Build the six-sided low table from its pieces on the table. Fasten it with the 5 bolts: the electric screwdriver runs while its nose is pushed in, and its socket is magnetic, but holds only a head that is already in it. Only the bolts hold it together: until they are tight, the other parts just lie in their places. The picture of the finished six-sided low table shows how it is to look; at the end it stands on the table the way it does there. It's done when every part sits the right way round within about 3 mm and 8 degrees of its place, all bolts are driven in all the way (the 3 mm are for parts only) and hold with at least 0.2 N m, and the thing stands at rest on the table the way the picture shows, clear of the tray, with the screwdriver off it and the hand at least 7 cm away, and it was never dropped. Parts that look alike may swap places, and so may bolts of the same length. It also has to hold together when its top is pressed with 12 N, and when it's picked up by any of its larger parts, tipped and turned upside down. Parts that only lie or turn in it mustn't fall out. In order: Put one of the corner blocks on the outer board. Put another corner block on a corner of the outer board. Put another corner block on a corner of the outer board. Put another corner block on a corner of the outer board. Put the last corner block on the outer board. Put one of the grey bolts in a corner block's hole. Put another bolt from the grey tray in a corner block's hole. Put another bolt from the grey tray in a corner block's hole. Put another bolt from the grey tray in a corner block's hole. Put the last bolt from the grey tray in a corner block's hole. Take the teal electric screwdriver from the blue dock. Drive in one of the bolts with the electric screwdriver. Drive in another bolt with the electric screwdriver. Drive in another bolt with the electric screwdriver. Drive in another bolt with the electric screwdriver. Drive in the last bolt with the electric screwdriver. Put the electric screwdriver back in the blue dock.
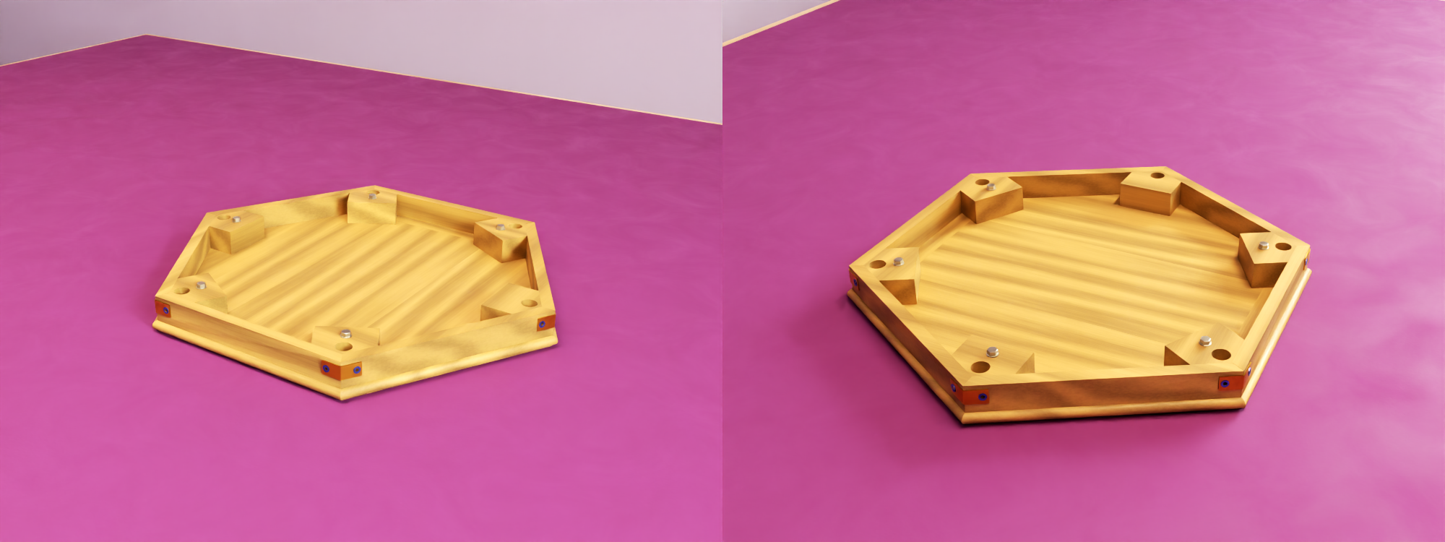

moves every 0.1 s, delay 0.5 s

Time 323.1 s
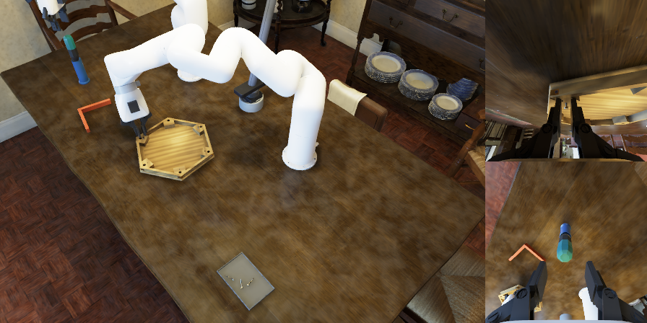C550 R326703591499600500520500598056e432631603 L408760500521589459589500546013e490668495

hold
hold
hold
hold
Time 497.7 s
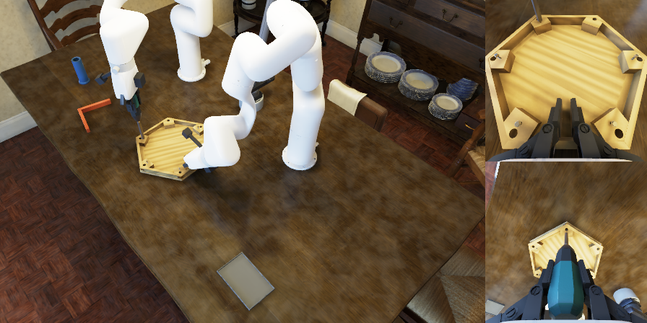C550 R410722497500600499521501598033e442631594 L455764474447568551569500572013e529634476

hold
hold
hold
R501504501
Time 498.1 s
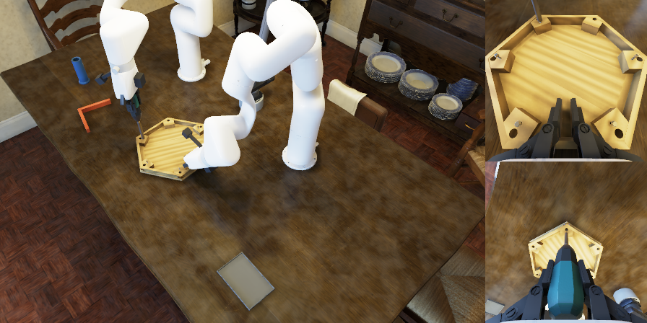C550 R410722497500600499521501598033e442631594 L455764474447568551569500572013e529634476

hold
R500505501
hold
R500504501
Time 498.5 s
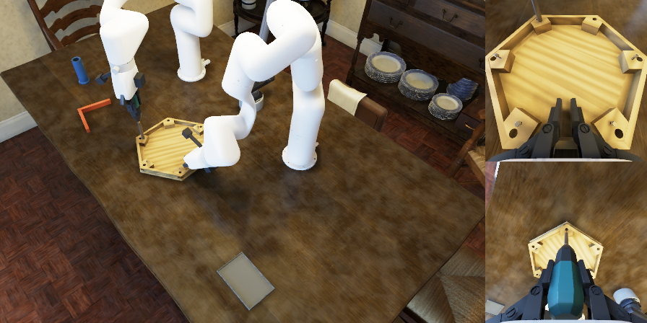C550 R410722497500600499521501598033e442631594 L455764474447568551569500572013e529634476

hold
hold
R500505501
hold
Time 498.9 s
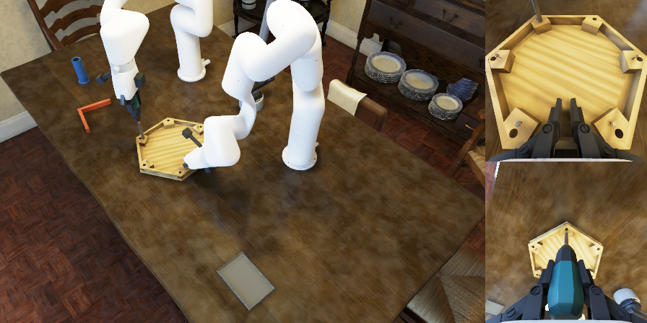C550 R410723497500600499521501598033e442631594 L455764474447568551569500572013e529634476

hold
hold
hold
hold
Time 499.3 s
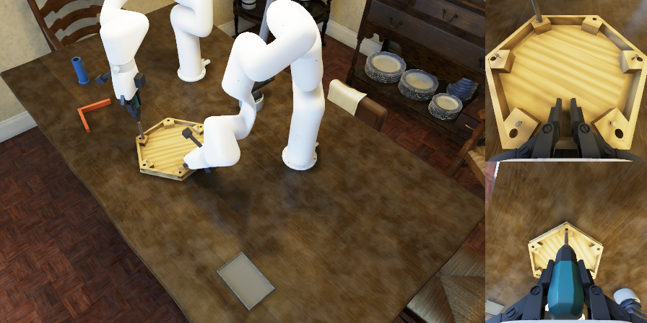C550 R410723497500600499521501598033e442631594 L455764474447568551569500572013e529634476

hold
hold
R500505501
hold
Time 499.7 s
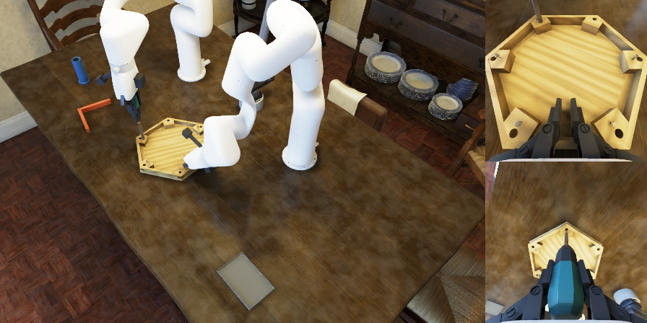C550 R410723497500600499521501598033e442631594 L455764474447568551569500572013e529634476

hold
hold
hold
hold
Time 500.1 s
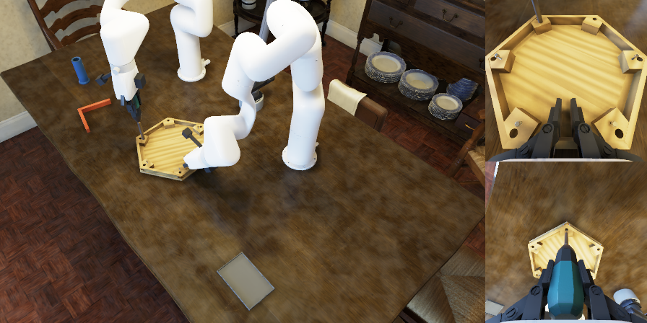C550 R410723497500600499520501598033e442631594 L455764474447568551569500572013e529634476

hold
hold
hold
hold
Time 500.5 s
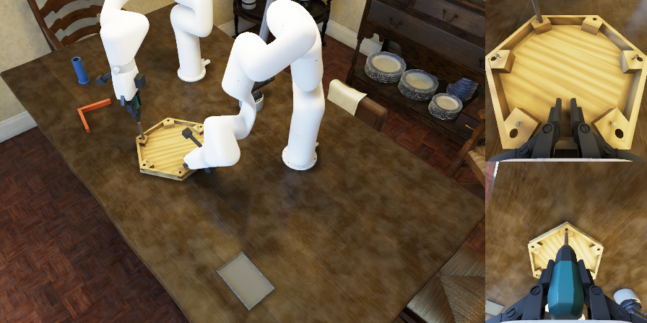C550 R410723497500600499521501598033e442631594 L455764474447568551569500572013e529634476

hold
hold
hold
hold
hold
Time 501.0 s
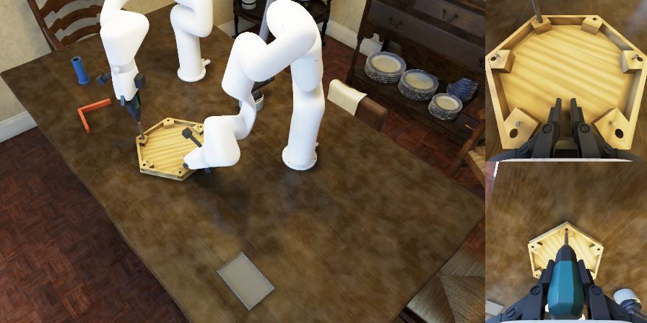C550 R410723497500600499521501598033e442631594 L455764474447568551569500572013e529634476

hold
hold
hold
hold
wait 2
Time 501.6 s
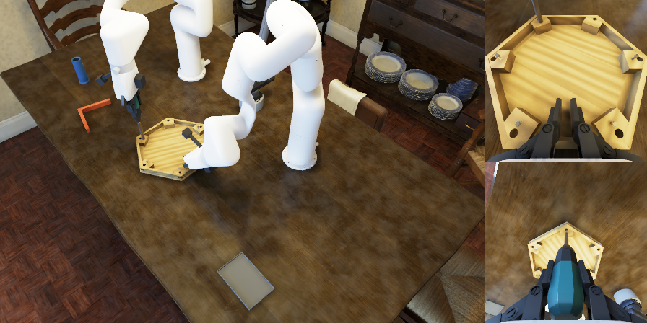C550 R410723497500600499521501598033e442631594 L455764474447568551569500572013e529634476

hold
hold
hold
hold
